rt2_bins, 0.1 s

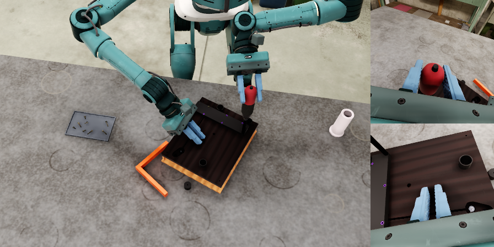R 570 -135 826, 41 58 -70, 83 -56 1, 11. L 569 -1 1015, 92 -1 -40, -3 -100 -5, 34. Base. Camera 1154 -239 1830, -54 6 -84, 10 100 0

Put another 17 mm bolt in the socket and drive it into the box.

0 128 128 128 128 128 128 229 128 128 128 128 128 128 232 128 128 128
